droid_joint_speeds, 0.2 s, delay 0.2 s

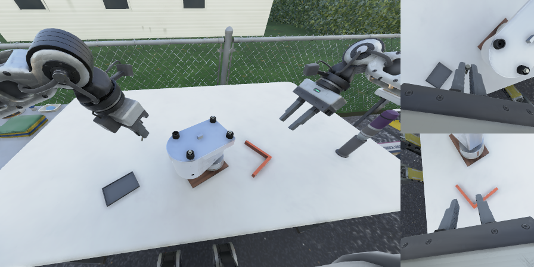R joints 75 74 -66 93 -65 93 -75, 415 -331 223, -6 50 -87, 99 11 0, 34. L joints 84 46 -70 124 -97 92 43, 402 121 241, 26 -17 -95, -54 -84 0, 11. Torso joints 385. Base. Head -7 45. Camera 121 -10 501, 70 -8 -71, -12 -99 0

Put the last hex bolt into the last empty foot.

[0.00, 0.00, 0.00, 0.01, 0.00, 0.00, 0.01, 0.69, -0.16, -0.13, 0.10, -0.22, 0.16, -0.36, -1.14, 1.00, 0.000, 0.000, 0.000, 0.00, 0.00, 0.00]
